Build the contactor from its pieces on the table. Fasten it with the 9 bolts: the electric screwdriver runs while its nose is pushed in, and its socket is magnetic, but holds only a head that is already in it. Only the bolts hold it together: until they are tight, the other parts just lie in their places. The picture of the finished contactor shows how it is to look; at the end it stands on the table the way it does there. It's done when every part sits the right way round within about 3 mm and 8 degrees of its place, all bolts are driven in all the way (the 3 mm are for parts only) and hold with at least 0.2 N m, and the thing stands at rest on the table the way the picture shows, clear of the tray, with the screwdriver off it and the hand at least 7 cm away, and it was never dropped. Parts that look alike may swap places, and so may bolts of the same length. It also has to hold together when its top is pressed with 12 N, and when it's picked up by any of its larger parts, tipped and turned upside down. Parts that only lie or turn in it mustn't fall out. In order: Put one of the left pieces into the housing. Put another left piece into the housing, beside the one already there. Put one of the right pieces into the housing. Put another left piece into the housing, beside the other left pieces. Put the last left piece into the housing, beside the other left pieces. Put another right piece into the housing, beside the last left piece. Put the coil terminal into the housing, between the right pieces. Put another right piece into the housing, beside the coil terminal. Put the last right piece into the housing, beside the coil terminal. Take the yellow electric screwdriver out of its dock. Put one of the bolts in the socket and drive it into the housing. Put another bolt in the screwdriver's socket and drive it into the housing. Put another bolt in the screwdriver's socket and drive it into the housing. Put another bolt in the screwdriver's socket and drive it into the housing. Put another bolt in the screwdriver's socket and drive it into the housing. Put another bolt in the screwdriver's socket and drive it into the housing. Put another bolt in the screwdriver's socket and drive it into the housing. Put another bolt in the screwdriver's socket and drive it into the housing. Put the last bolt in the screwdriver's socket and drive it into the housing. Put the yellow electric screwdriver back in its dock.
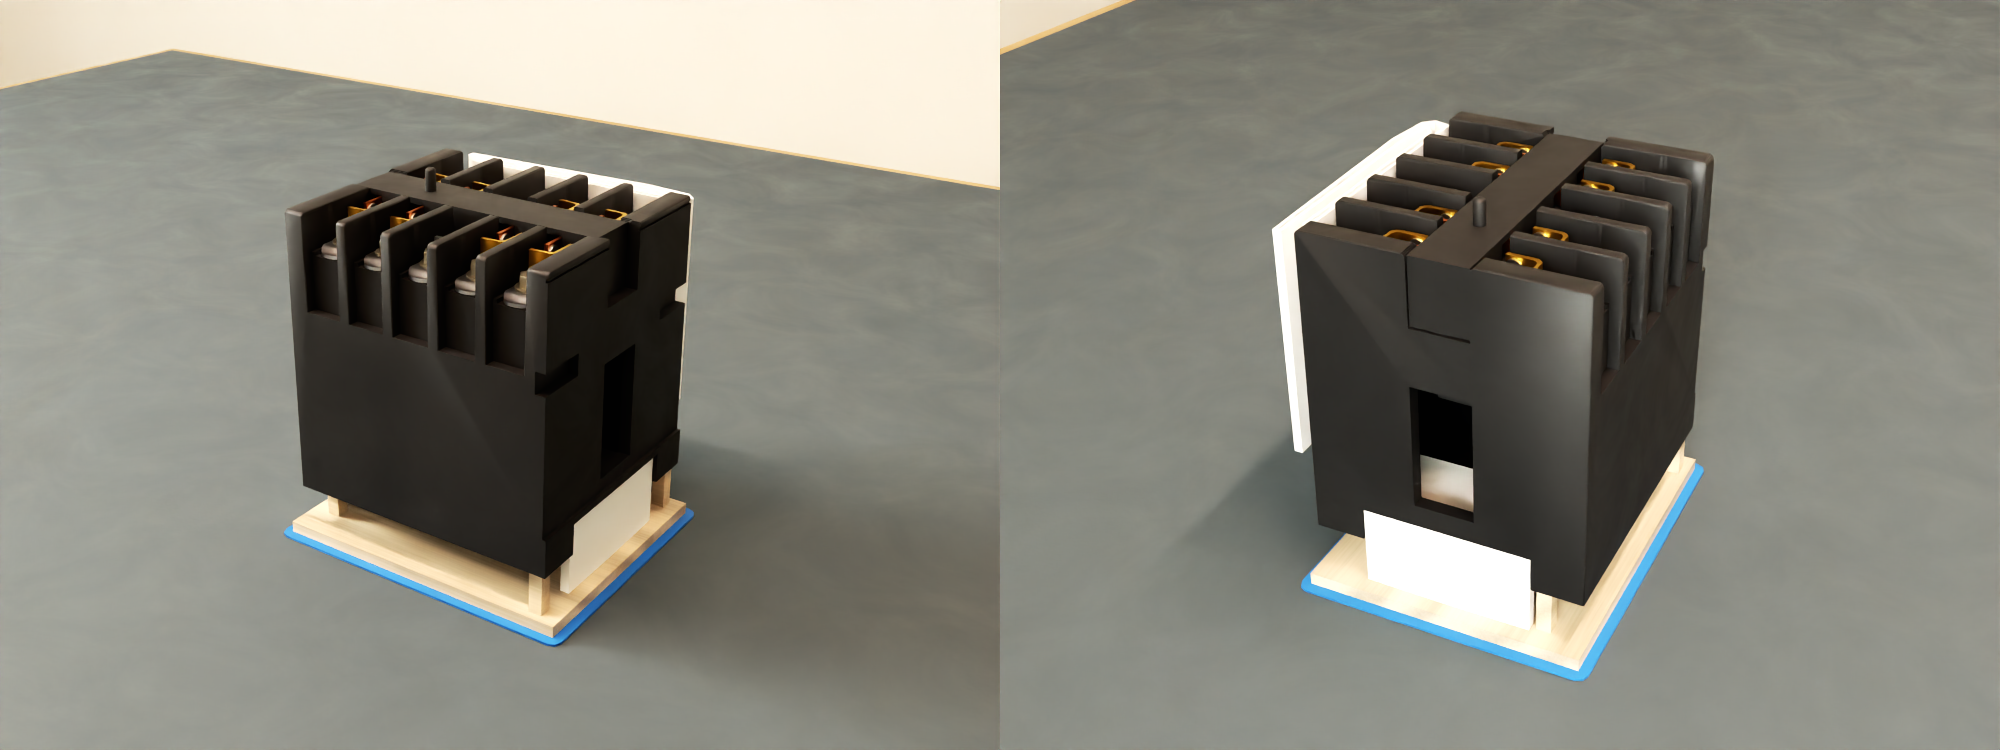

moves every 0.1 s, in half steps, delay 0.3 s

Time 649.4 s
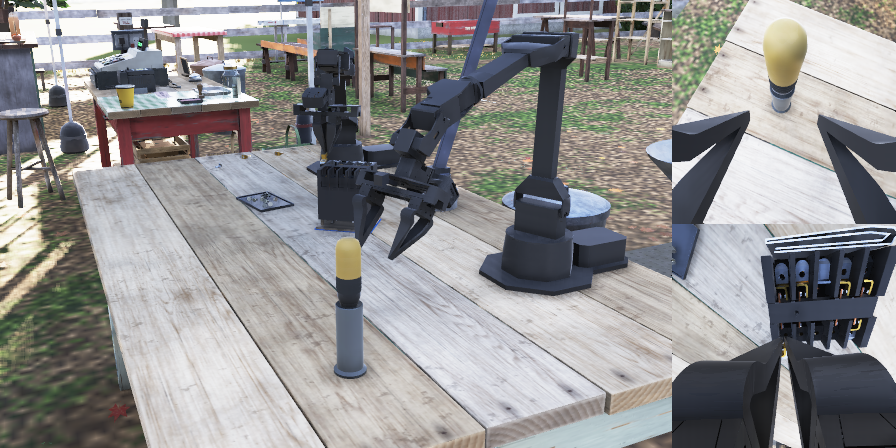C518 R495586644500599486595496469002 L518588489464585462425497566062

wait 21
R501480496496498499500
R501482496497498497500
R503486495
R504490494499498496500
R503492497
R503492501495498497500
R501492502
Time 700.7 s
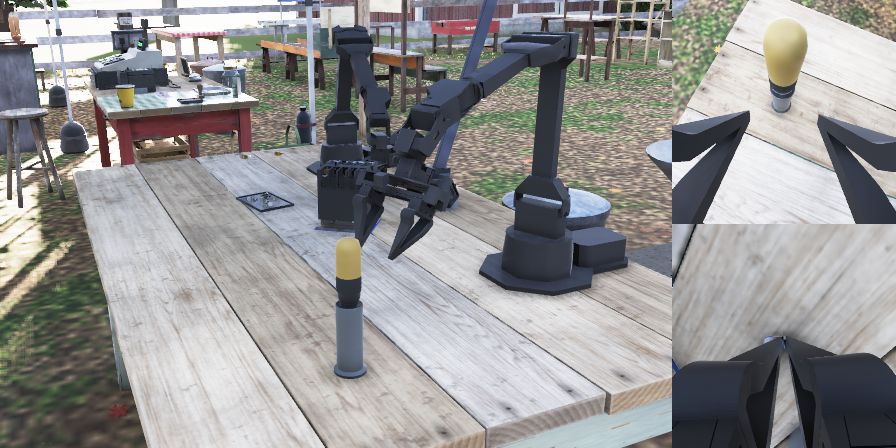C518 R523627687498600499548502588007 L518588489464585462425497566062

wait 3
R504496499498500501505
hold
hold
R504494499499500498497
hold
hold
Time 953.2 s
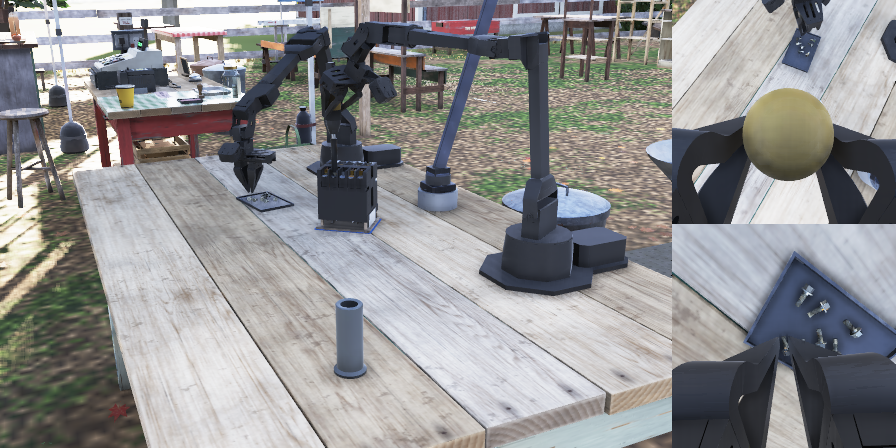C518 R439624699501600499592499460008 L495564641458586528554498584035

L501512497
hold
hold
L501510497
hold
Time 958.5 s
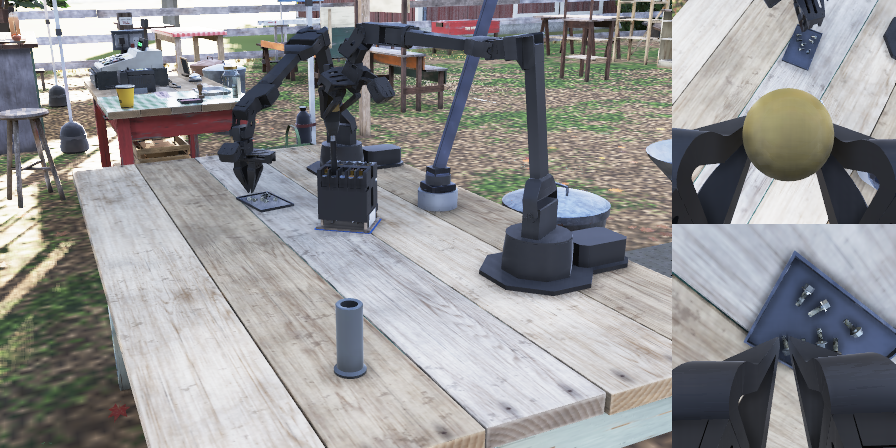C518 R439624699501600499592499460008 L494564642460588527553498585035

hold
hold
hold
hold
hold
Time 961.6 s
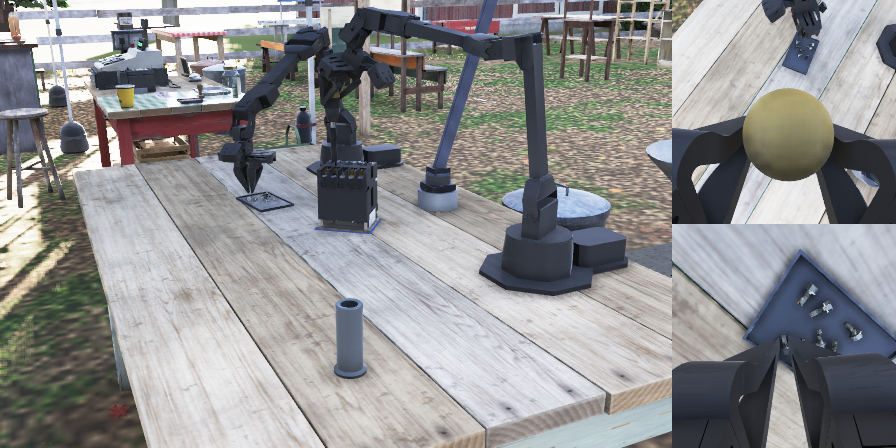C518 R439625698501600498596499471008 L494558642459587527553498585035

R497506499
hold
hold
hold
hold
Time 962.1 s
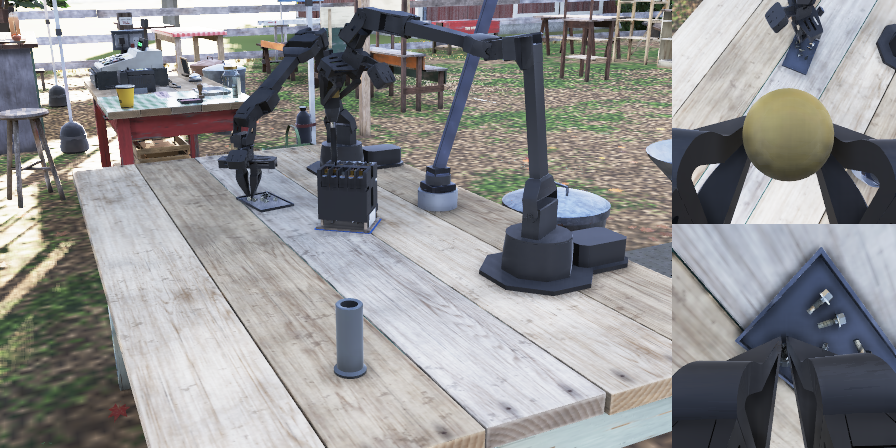C518 R439628699500600498598499481004 L494558642459587527553498585035

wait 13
R499500498
R496484495497500503500
R494462489493500504500
R497442486494490508500
R503426484496476512500
R515422482499450517500
R529430486505424521500
R539442489511404526500
R542452494515392527500
R543462496522386526500
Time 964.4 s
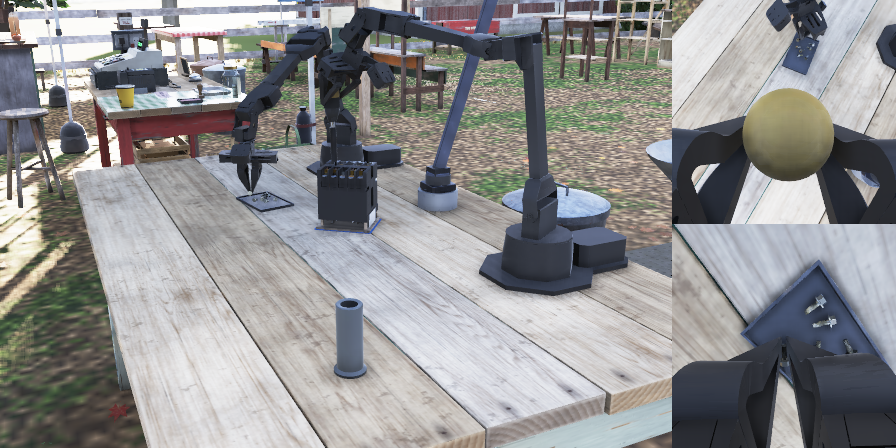C518 R441622699497600500600503496004 L494558642459587527553498585035

R539464495524384528500
R537462492527382529500
R537460490529382528500
R537460485530384528500
R537460485531384530500
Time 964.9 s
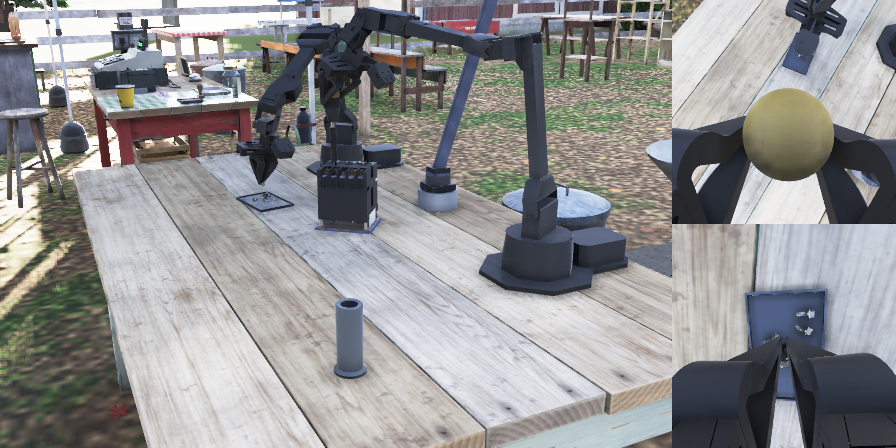C518 R449618698479598506574511566004 L494558642459587527553498585035

R537458483534386531500
R539456483534386531500
R540452480536388532500
R541450478539388533500
R542450475540390537500
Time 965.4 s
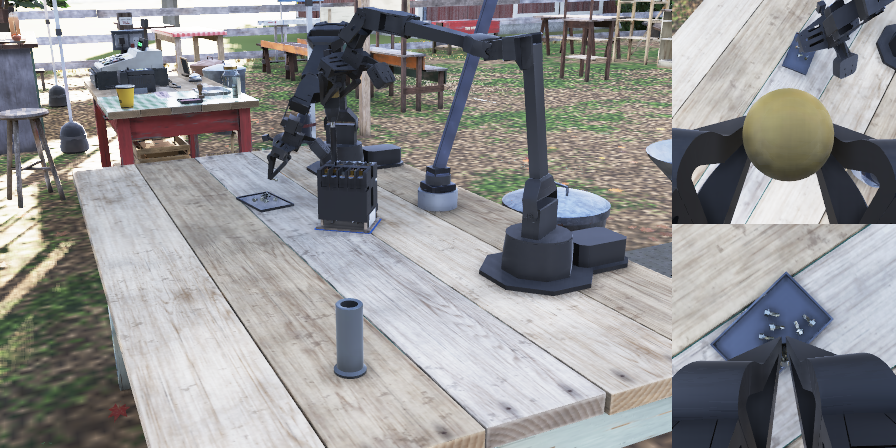C518 R456614696458591504502496600004 L494558642459587527553498585035

R544448475541390539500
R549446475542392543500
R551444475543392545500
R554444473543394547500 L504466511506502506500
R558444472544396549500 L510460522507504508500
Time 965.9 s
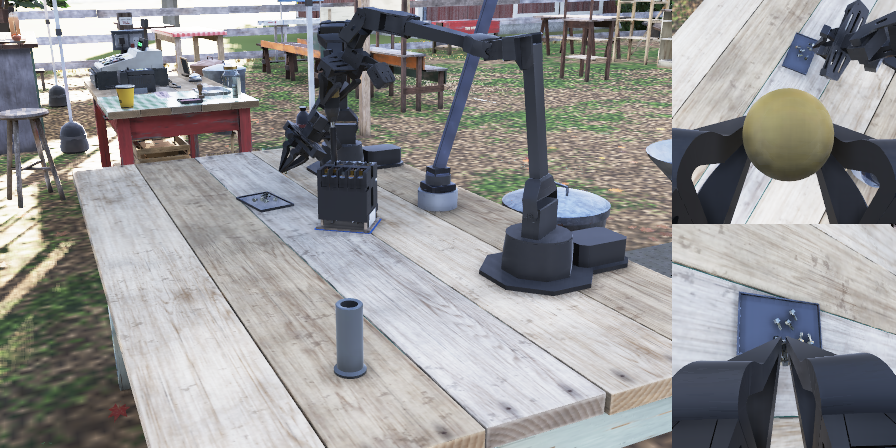C518 R465608693441580491438461568004 L494558642459587527553498585035

R563444473543400553500 L521450544508508510500
R567446473544402557500 L535438566510514511500
R571450474546404561500 L551430588510520511500
R574456475546406562500 L562430602510524509500
R577462478545408565500 L570432607510526509500
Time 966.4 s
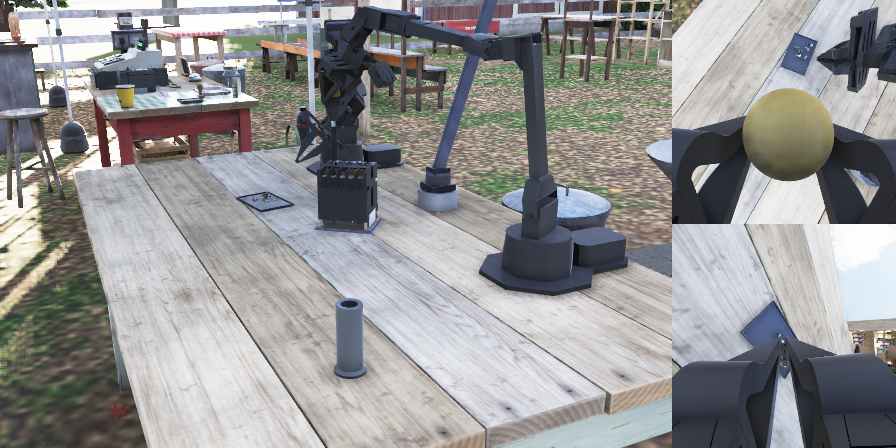C518 R476601688431566469431427497004 L496556644459587528554498584035

R582464479544410568500 L576436607509528508500
R588466481541410573500 L577438598509526508500
R593468481540412575500 L576440586509524508500
R599472486539412580500 L563444567509518508500
R602478489536414583500 L546450550511514507500
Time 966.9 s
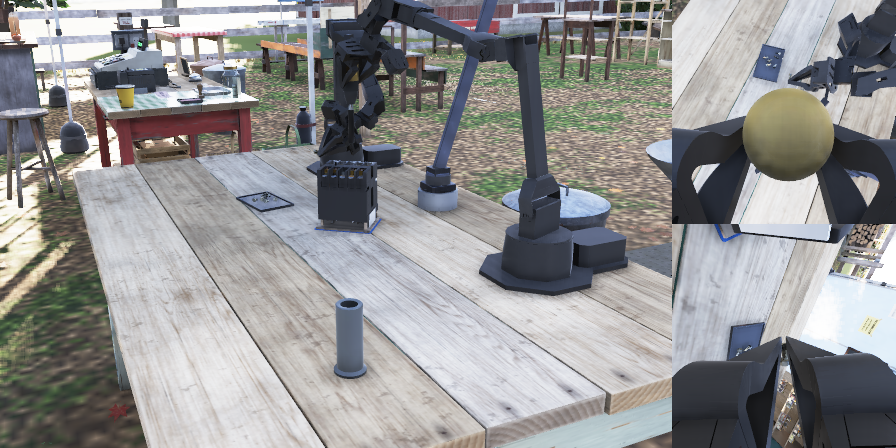C518 R490596684433551446488421440004 L508549663463585537567497574035

R606480494533416586500 L529458528
R607480498529418585500 L513462515
R600480496525428580500
R585484490519438568500
R555480475510458547500
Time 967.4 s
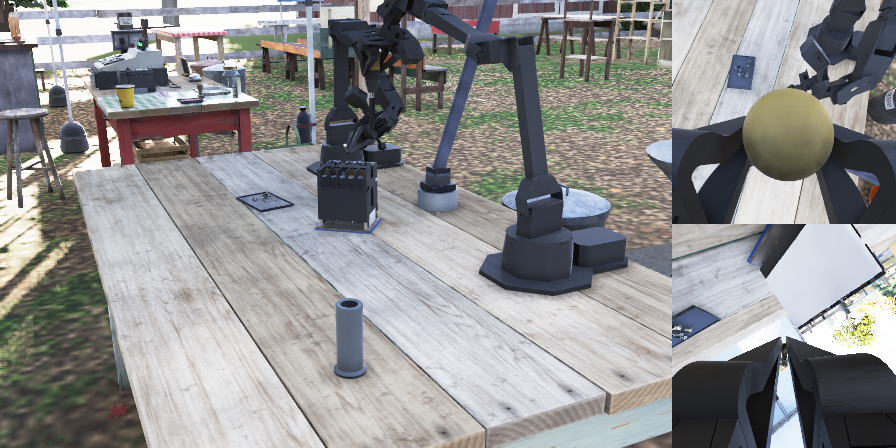C518 R509593682448536423564456437004 L518546675467584542575497566035

R525478460503474528500
R502478455498488513500
R492476456
R493478467
hold
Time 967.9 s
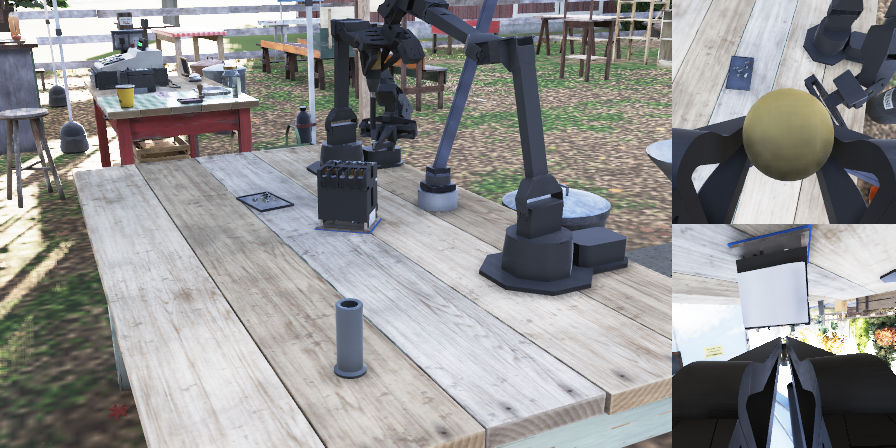C518 R522592679464530411592493461004 L518546675467584542575497566035

hold
hold
hold
hold
hold
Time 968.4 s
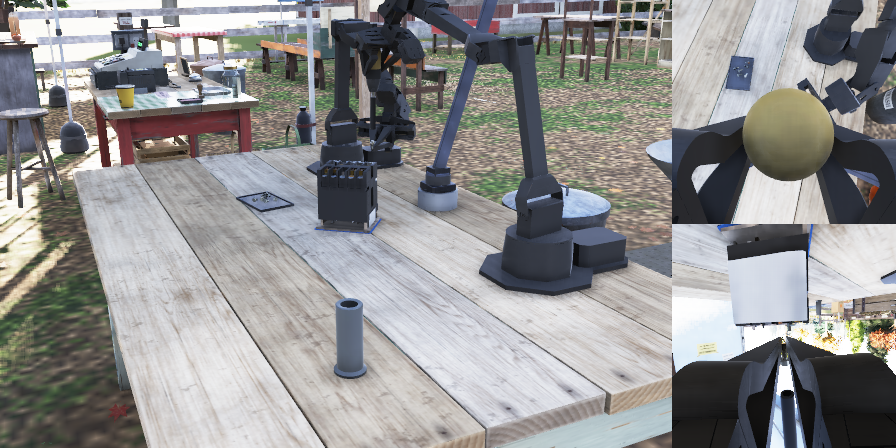C518 R520591675465529411592494461004 L518546675467584542575497566035

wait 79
L503476501506500504500
L501490502503502503500
L501504502501504502500
L499516503498504501500
L499518503498504501500
L498512501501504502500
L500506500501504502500
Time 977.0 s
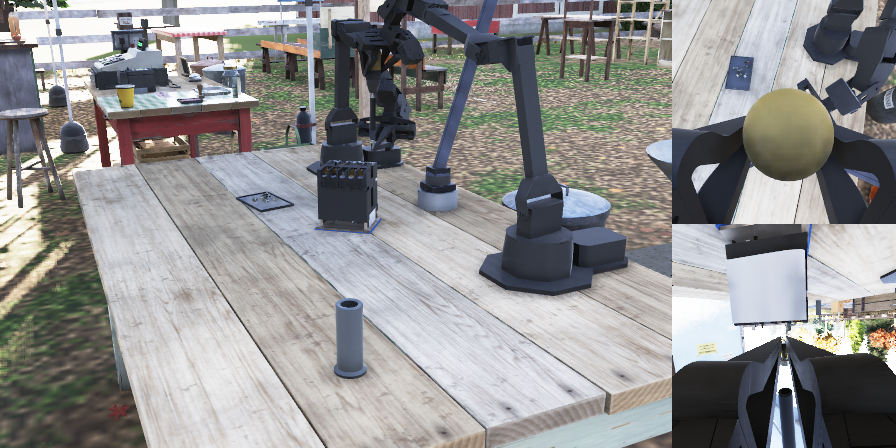C518 R520591675465529411592493461004 L518548675467585541576498565035

L500498500
L499492498
L498490501503500503500
R500484494 L498490501
hold
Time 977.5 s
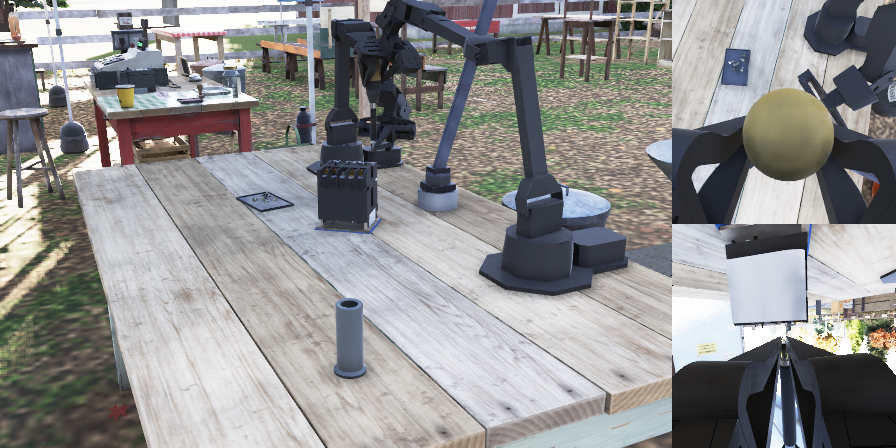C518 R521591675465529411592494462004 L518553676469586540577498563035

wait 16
R501482496494500496500 L500486500503502503500
R501482496494502494500 L502486499503504503500
hold
R501482497492502494500 L502486499
R503478495 L501488497503502501500
R503472495 L503492497
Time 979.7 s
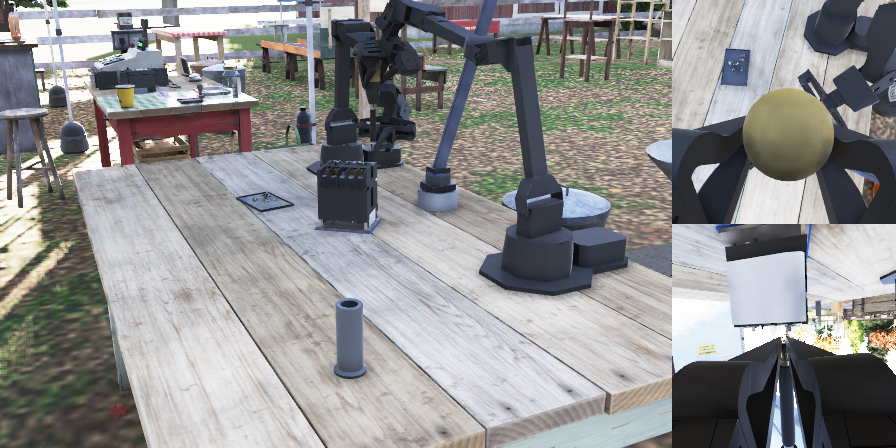C518 R521591675465530411592492461004 L518553676469586540578499563035

R503468495491500499500 L504498499502502499500
R502464493489500499500 L506504498499500498500
R502460493 L506506498
R502460493487500500500 L506506498
R502464493489500499500 L506502498
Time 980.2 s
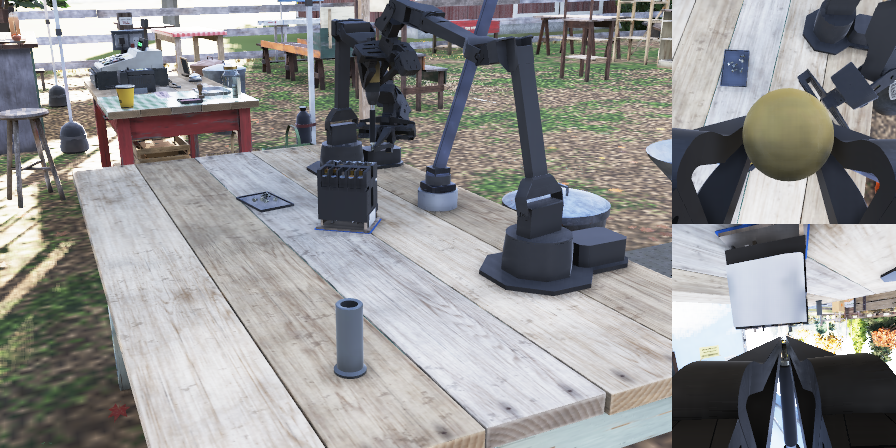C518 R520592675465530411591491460004 L518554676469586540578499562035

R502468493 L504494499502500499500
R503472495491500499500 L504490499503500501500
R503476495493500498500 L502488499
L501486497
hold
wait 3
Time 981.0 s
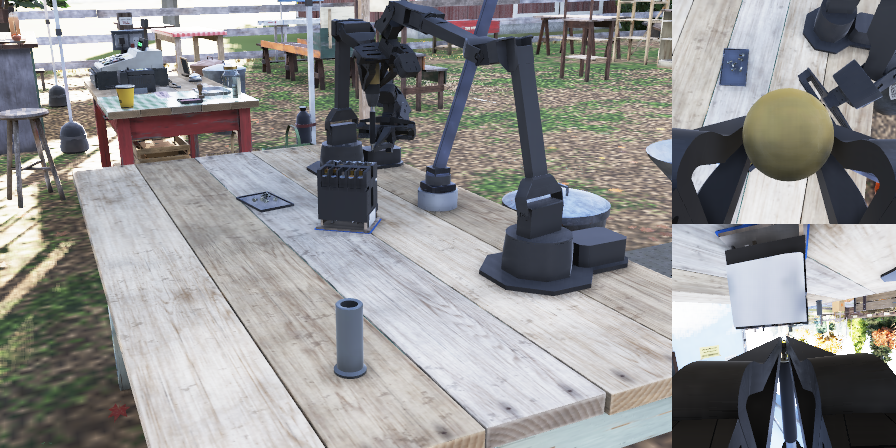C518 R520592675465530411591490460004 L518555676470587540578499562035

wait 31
R503474495492500501514
R503474495492500501511
hold
hold
hold
hold
L502482499
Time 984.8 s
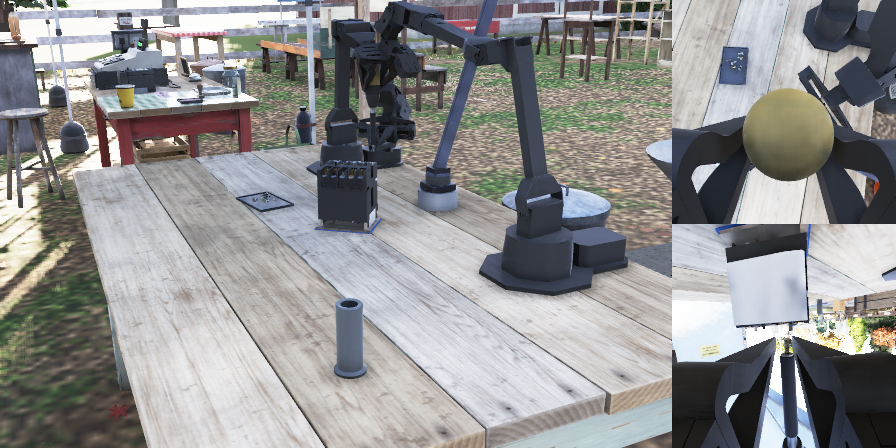C518 R520591675464529411591491460015 L518555676470587539578499562035

R506478504495498497500 L500482500
R509480514497500497500 L501482502
R511478528496502493500 L499472503506500504500
R508476537494506487500 L498458501508500506500
R490474533490520470500 L497438491511498509500
R463478523484536453500 L493420479514494510500
R432486512480556433500 L482424458514488510500
R409494505475570420503 L469428432514482510500
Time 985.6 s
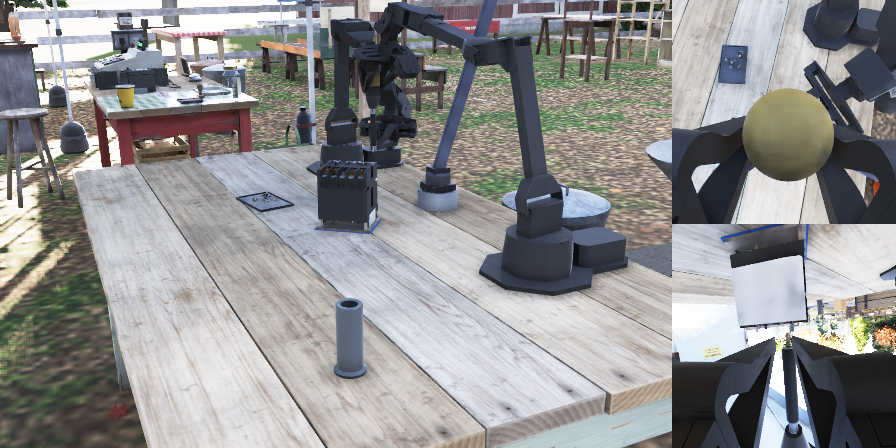C518 R521591679463530412589486458015 L518555676470587539578499562035

R397498501468580412500 L455436405514476510500
R397502501464584411500 L446454385513470508500
R403506505460586414500 L445468373511468509500
R410510507459588417503 L447474368512468511500
R415512510457590422503 L457480371512468511500
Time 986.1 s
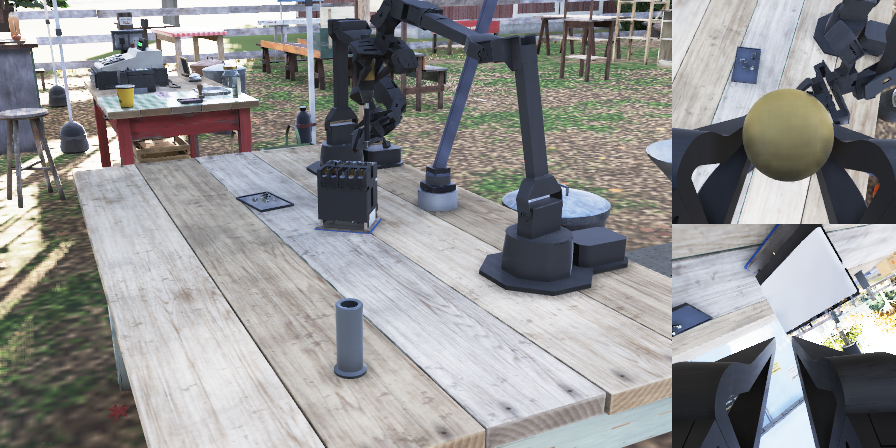C518 R505594682445543428545442431015 L512552666465586538572498570035

R422512512454592425494 L464484381510470509500
R426514512452592427500 L474484405510476509500
R431516515452594432500 L485480431507484508500
R434518516450596434500 L495474460507490508500
R438520517452598438500 L501468478
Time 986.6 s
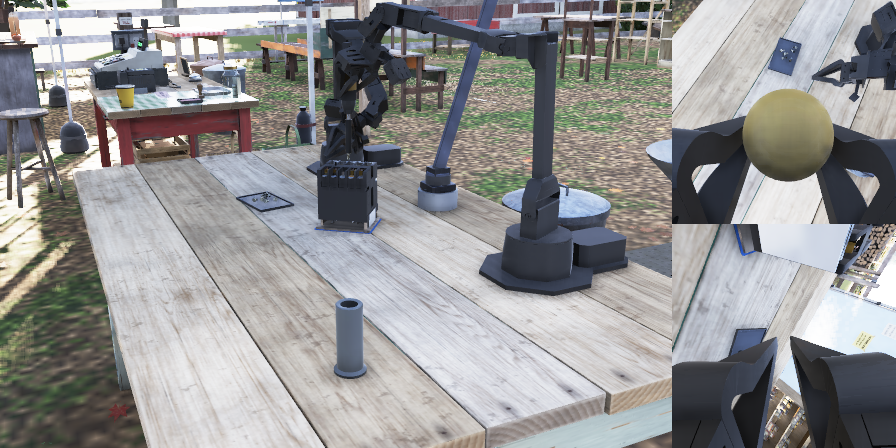C518 R489599686435559452466421449012 L502555643457585532556498583035

R444524517453600442500
R448528515454604444503
R454528513453606448500
R456528513454608450495
R460524512455608454500
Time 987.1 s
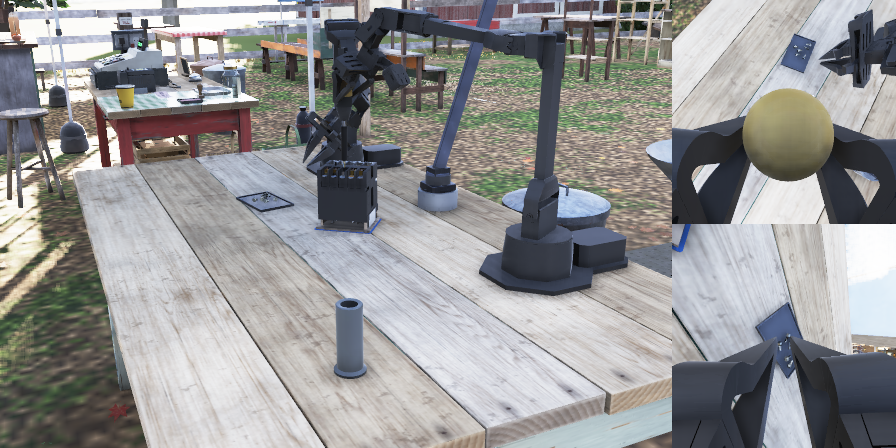C518 R476605691439575475421440513015 L501556638456585530553498585035

R461520509456608456500
R464518506457610460500
R465516503457612462500
R466516499461614465500
R466514494461614465500
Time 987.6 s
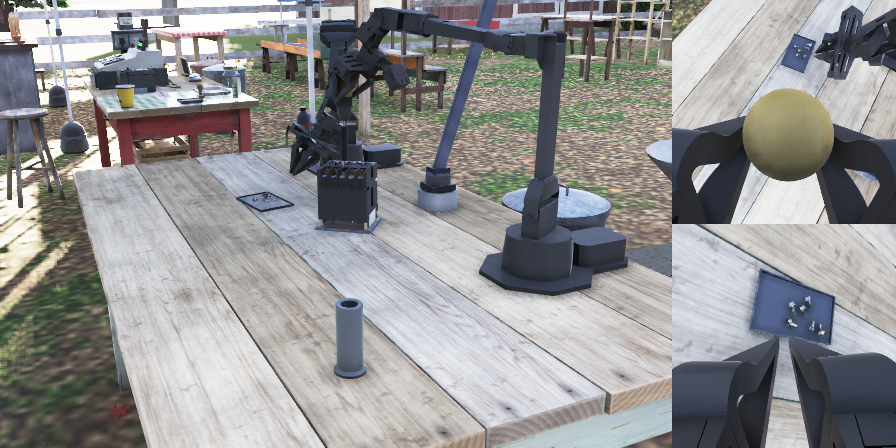C518 R469612695453588493444476580009 L501556638456585530553498585035

R466510493463616466500
R465508491466616467500
R463506489468616468500
R463504489471616470500
R463506489473614471500
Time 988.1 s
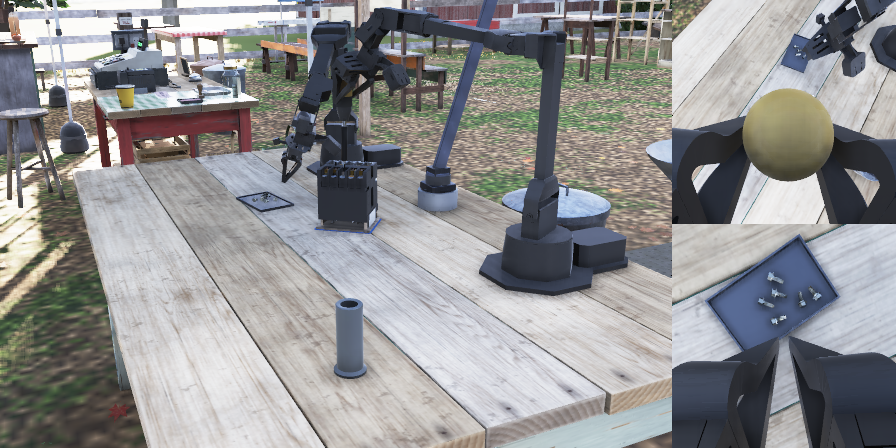C518 R463617697474596501518504598009 L501556638456585530553498585035

R465510489478608472500
R470512487483588476500
R477510487488566483500
R482502485492538490500
hold
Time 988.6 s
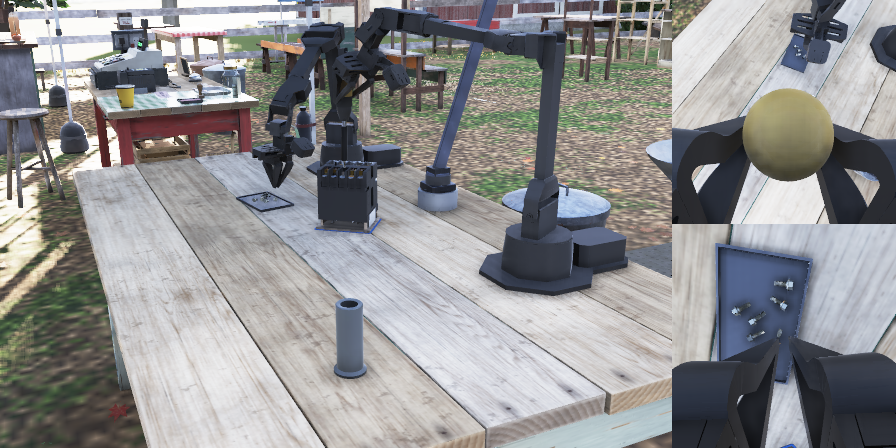C518 R457621697494600500581505558009 L501556638456585530553498585035

hold
hold
R492488490494504502500
hold
hold
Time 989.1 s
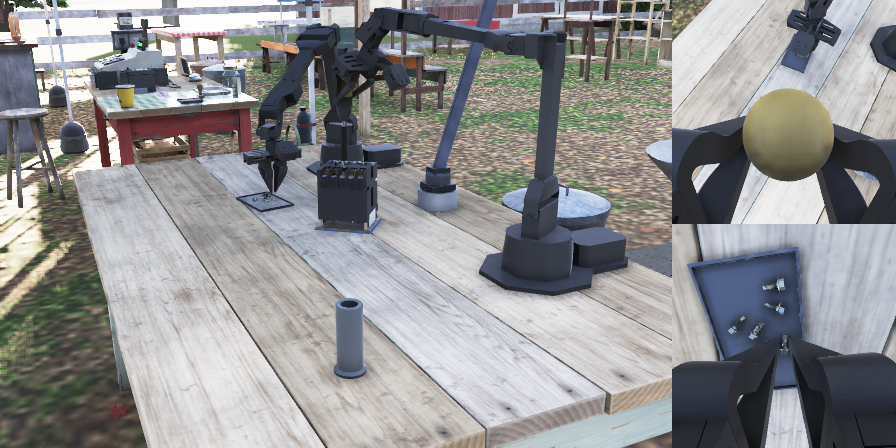C518 R456623696499600499590502545009 L501556638456585530553498585035

hold
hold
R494488494496502501500
hold
hold
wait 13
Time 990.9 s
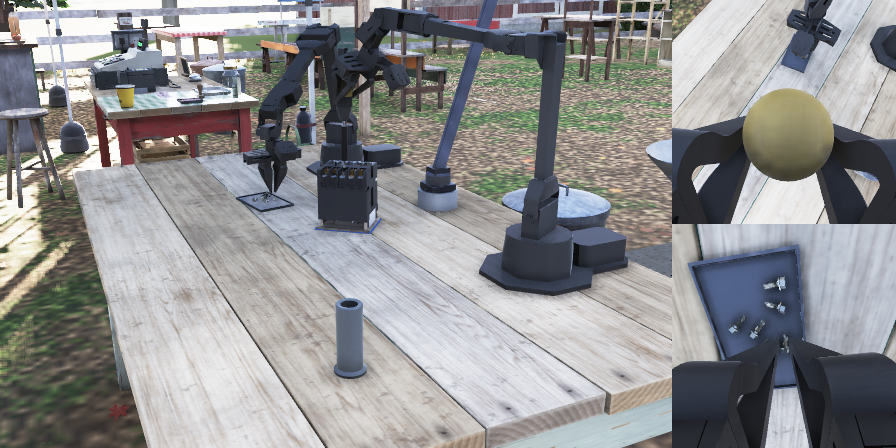C518 R455623696499600498590502544009 L501557638456585530553498585035

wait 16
L501478496
L499494498506500506500
L497504499
L496504499506500504500
L494500502503500503500
L494496502
L495498504501500502500
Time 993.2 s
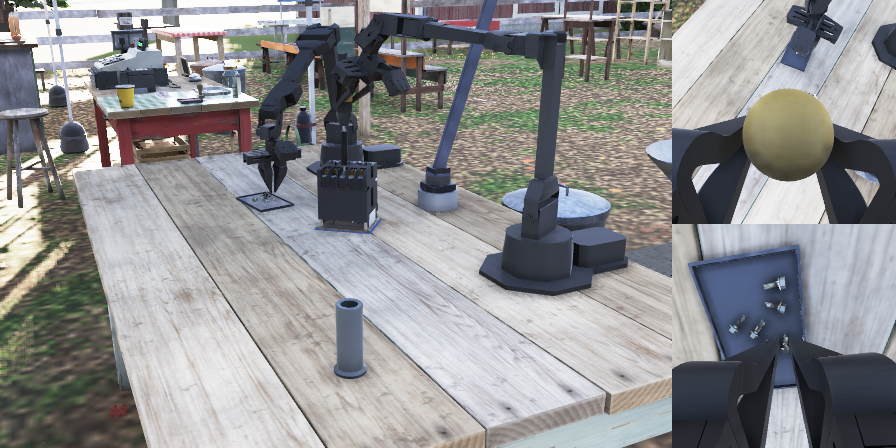C518 R455623696499600498590502544009 L501560639456585530553497585035

L493500504
L495500504501500502500
L495502504
L497498503
hold
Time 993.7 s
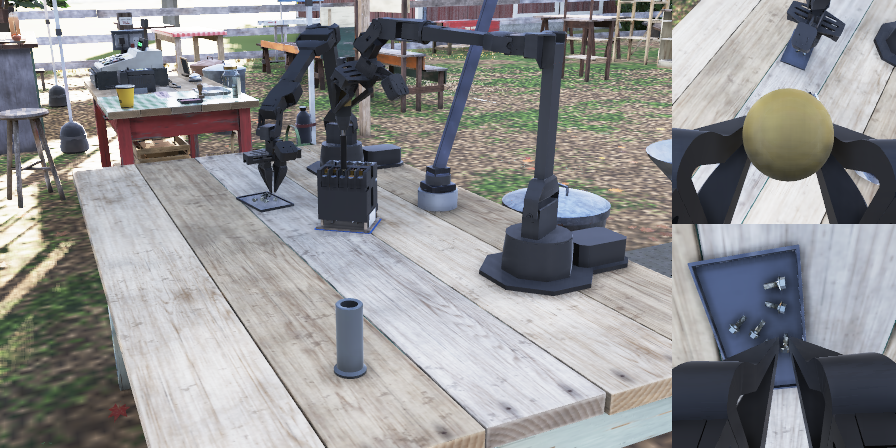C518 R455623696499600498590502544009 L500562639457585530553497585035

hold
hold
hold
hold
hold
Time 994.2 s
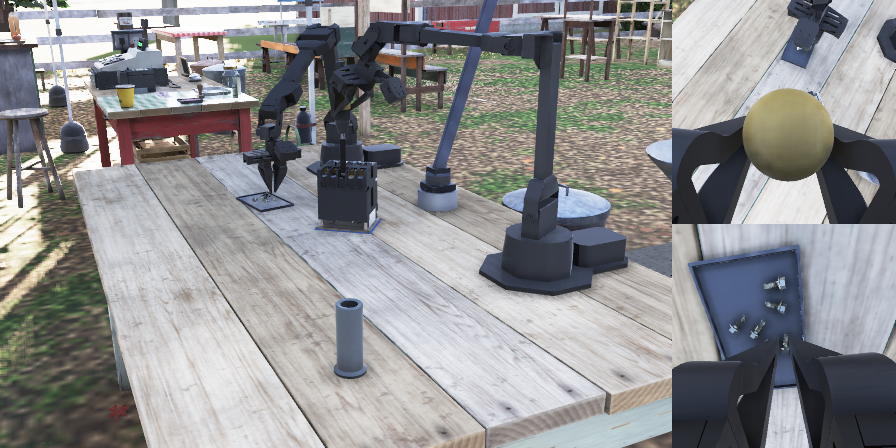C518 R455623696499600498590502544009 L500564639457586529553497585035

hold
hold
hold
hold
hold
L499486503
L497484503505498503500
L495480504508496504500
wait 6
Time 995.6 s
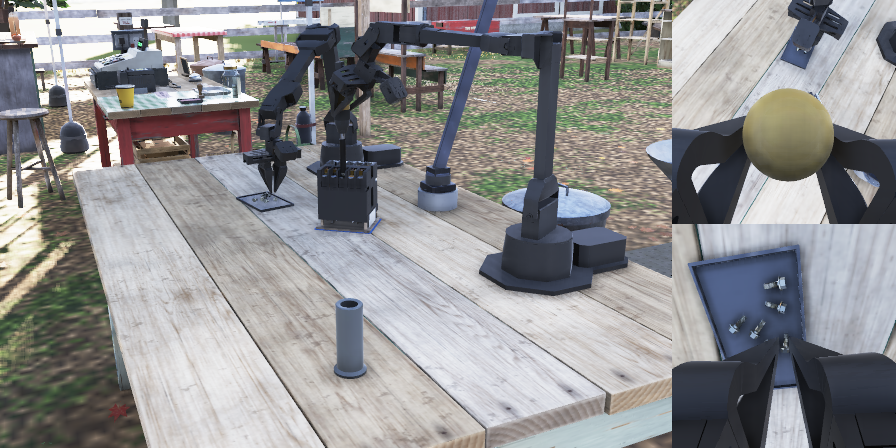C518 R455623696499600498590502544009 L500564639457585530552496585035

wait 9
L497480503506498504500
hold
hold
hold
hold
L499484503503500503500
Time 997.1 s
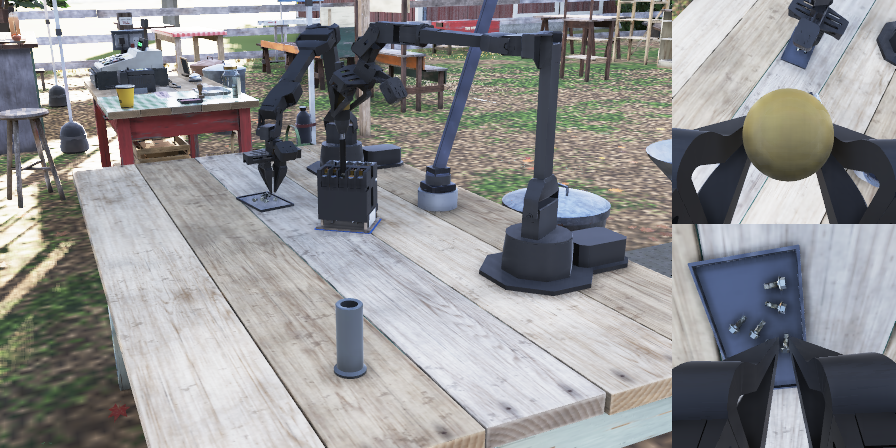C518 R455623696499600498590502544009 L500564639457585530552496585035

L501490502503500501500
L501496502500502500500
L500502500499502498500
L500506500
L502510499499500496500
L502510499
L502510499497500497500
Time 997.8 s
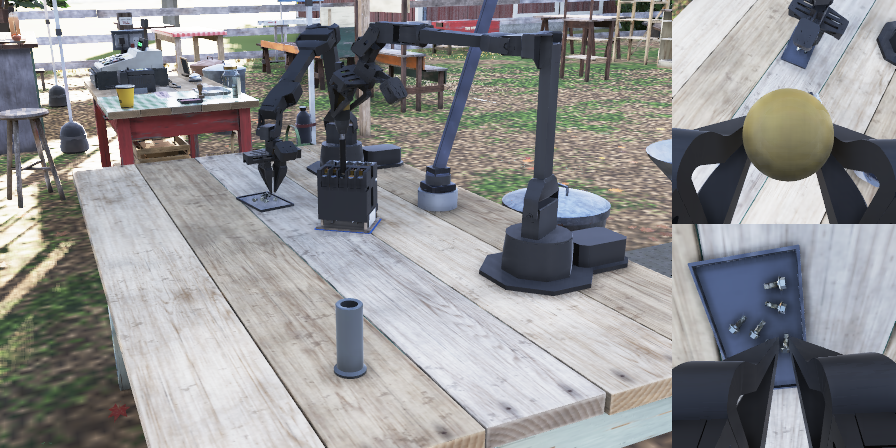C518 R455623696499600498590502544009 L500564639458586530552496585035

hold
hold
L503510501
hold
hold
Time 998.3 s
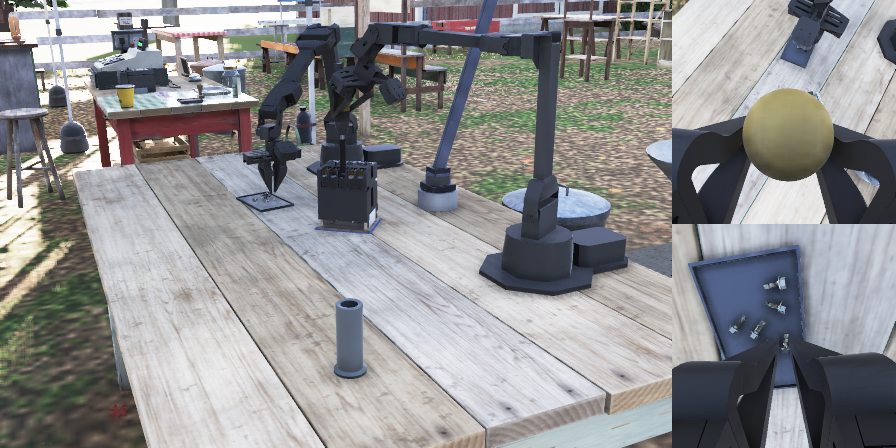C518 R455623696499600498590502544009 L500565639458586530552496585035

L504510499
hold
L504510499
hold
hold
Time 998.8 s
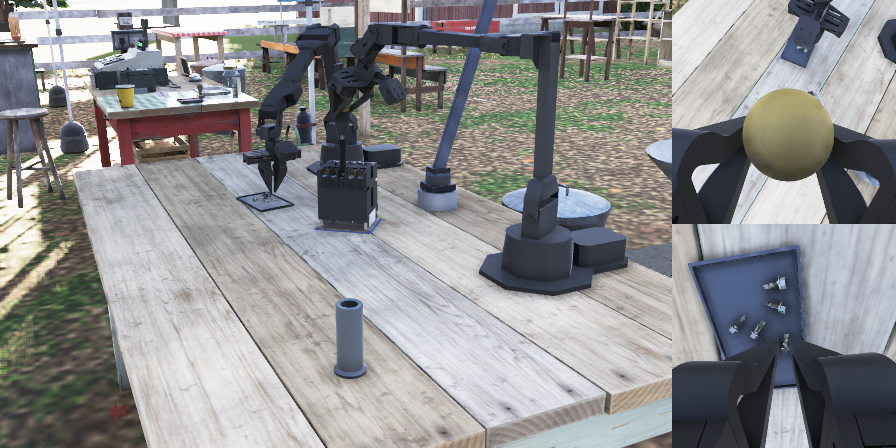C518 R455623696499600498590502544009 L500565639458586529552496585035

L504512499
hold
hold
L504512499497500497500
hold
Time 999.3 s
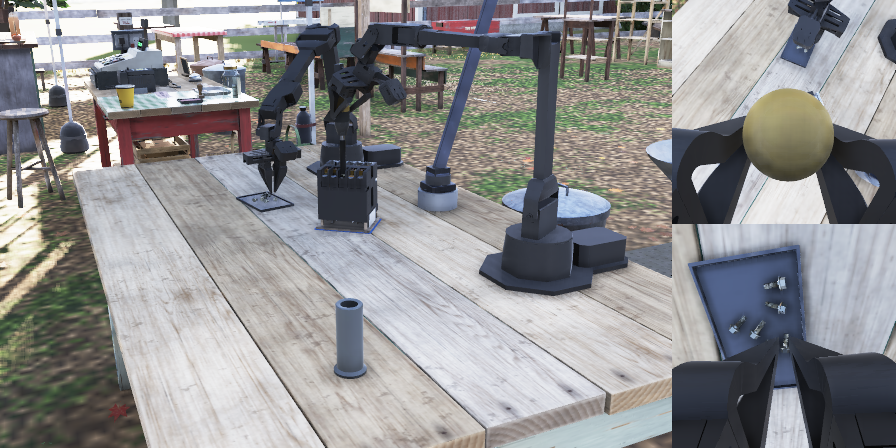C518 R455623696499600498590502544009 L500565639458586529552496585035

hold
hold
hold
L502510499
hold
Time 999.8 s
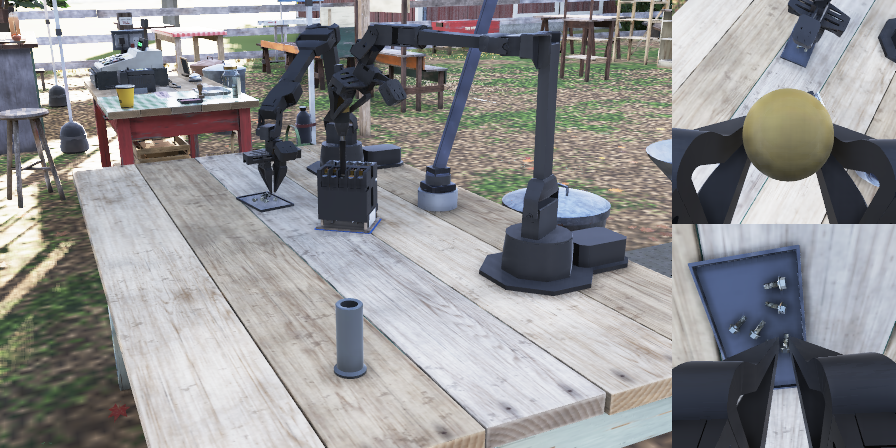C518 R455623696499600498590502544009 L500565639458586529552496585035

L502510499
L504510499
L504510499499500496500
L502510499
hold
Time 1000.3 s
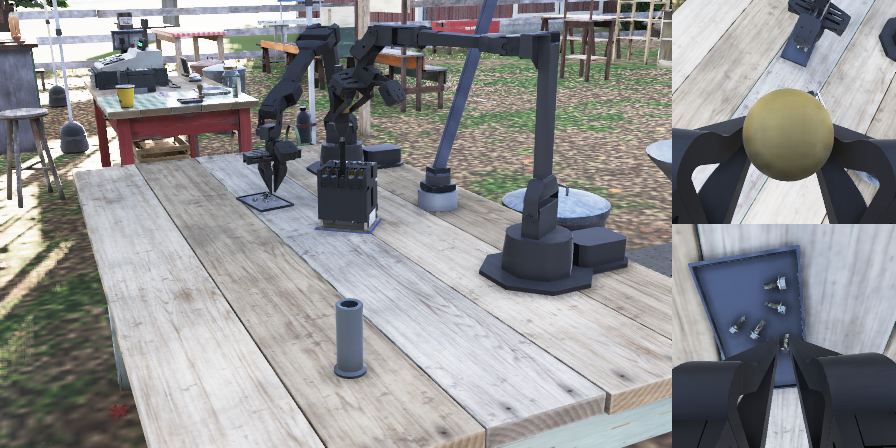C518 R455623696499600498590502544009 L500566640458586529552496585035

hold
L502510499
hold
hold
hold
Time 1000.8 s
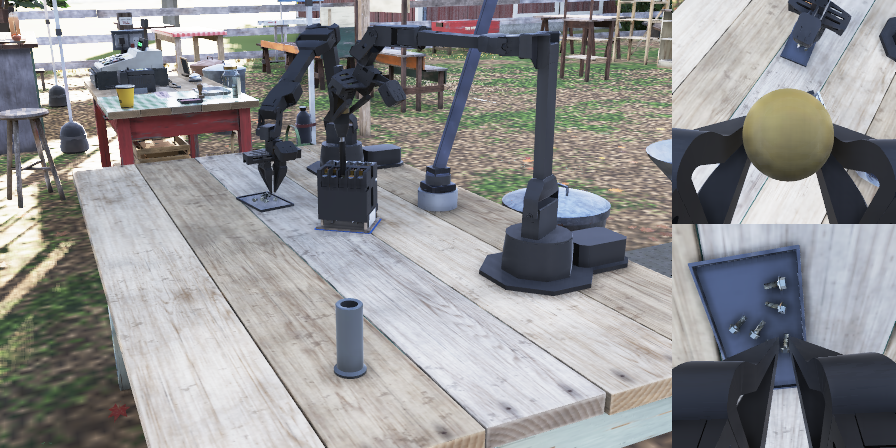C518 R455623696499600498590502544009 L500566640459586529552496585035

hold
hold
L502510499497500497500
hold
hold
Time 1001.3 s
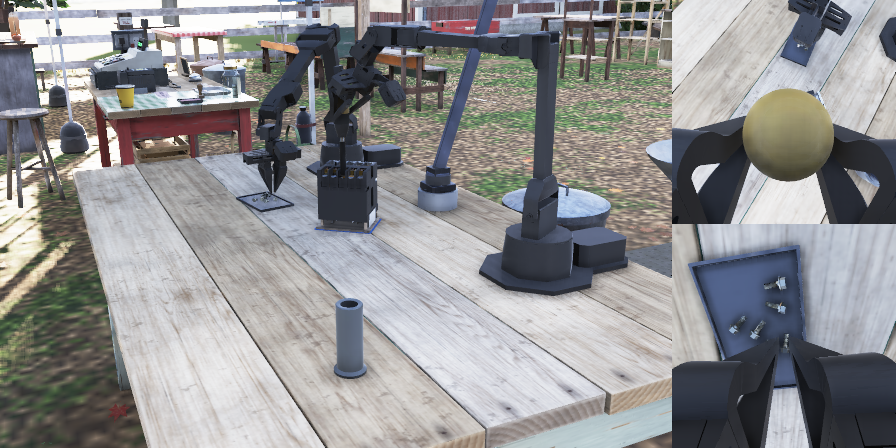C518 R455623696499600498590502544009 L500566640459586529552496585035

hold
hold
hold
hold
hold
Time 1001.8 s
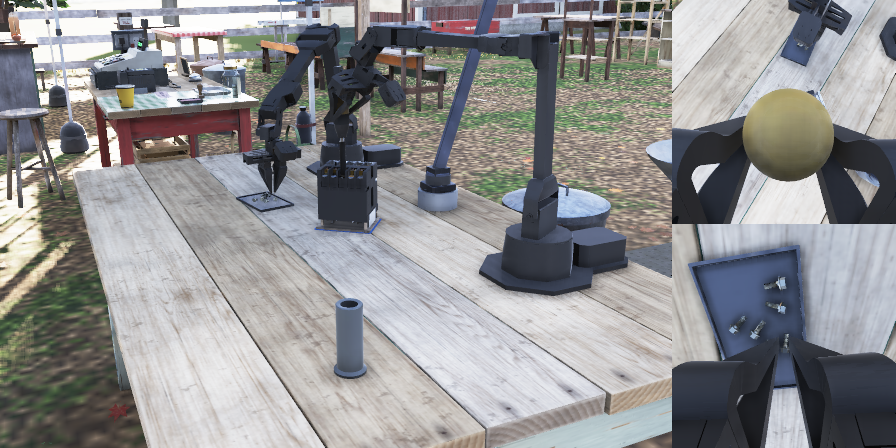C518 R455623696499600498590502544009 L500566640459586529552496585035

hold
hold
hold
hold
hold
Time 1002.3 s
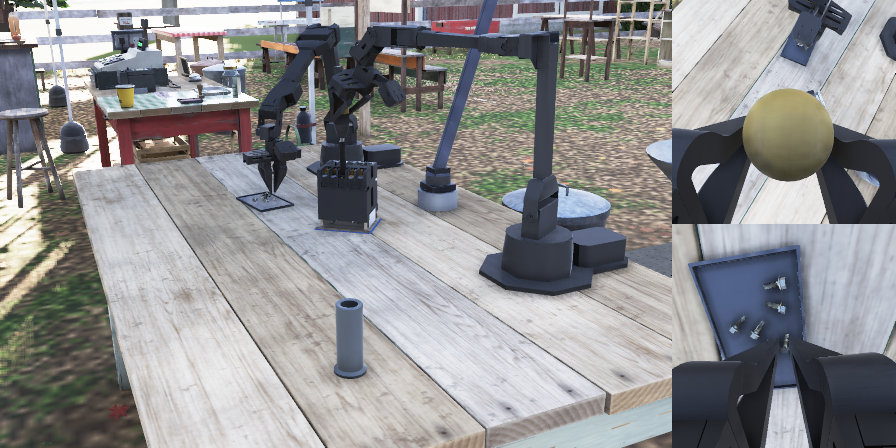C518 R455623696499600498590502544009 L500566640459586529552496585035

L502504499499500498500
L502498499
L501488502501500502500
L499476503503500503500
L497466505504500505500
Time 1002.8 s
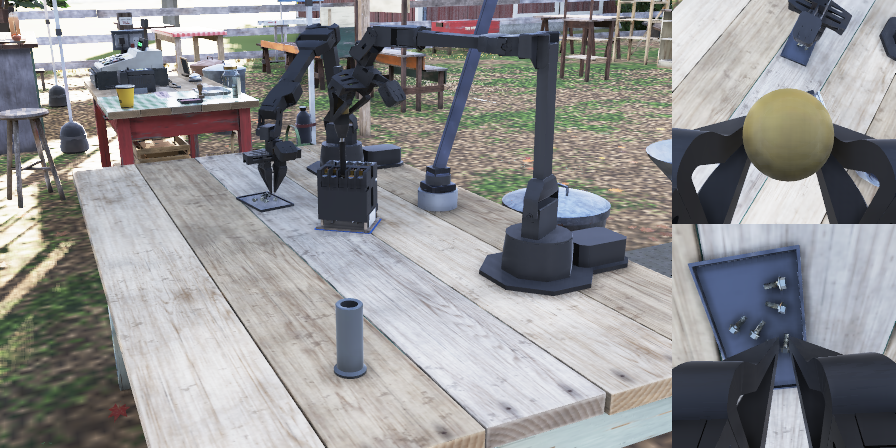C518 R455623696499600498590502544009 L500566640459586529552496585035

L496460506
L495450504506500506500
L495436504
L496424501507498508500
L498420501
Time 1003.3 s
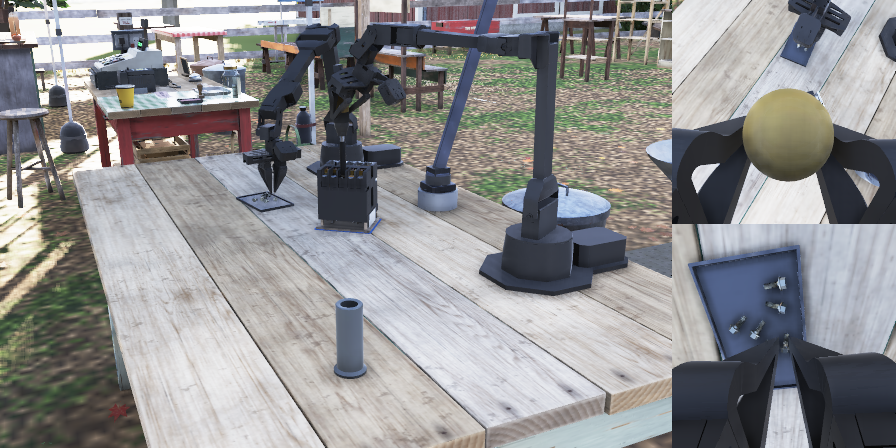C518 R455623696499600498590502544009 L499565640459587529552496585035

L498430501
hold
hold
hold
hold
